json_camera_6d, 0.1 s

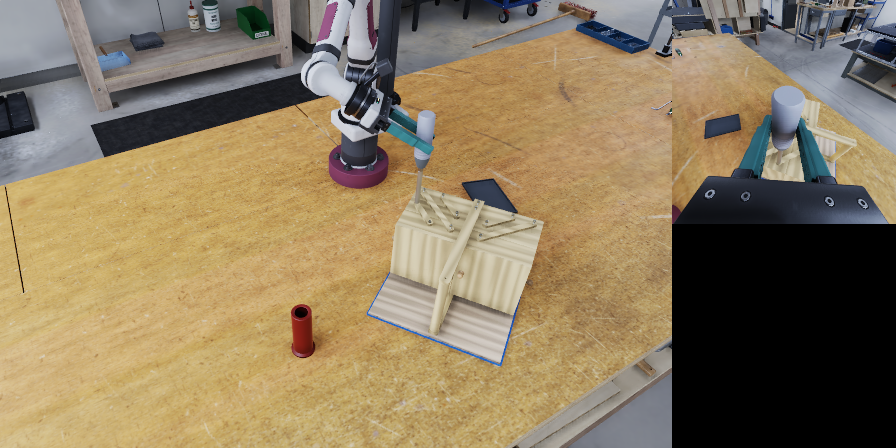R 179 -162 1012, 86 47 20, -19 66 -73, 33. Camera 880, 1 -74 -67
{"arm": {"position": [0.179, -0.162, 1.012], "rotation": [0.473, -0.586, -0.658, -0.190, 0.661, -0.726], "gripper": 0.033}}

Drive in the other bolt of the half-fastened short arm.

{"arm": {"position": [0.180, -0.159, 1.014], "rotation": [0.477, -0.585, -0.655, -0.189, 0.660, -0.727], "gripper": 0.000}}
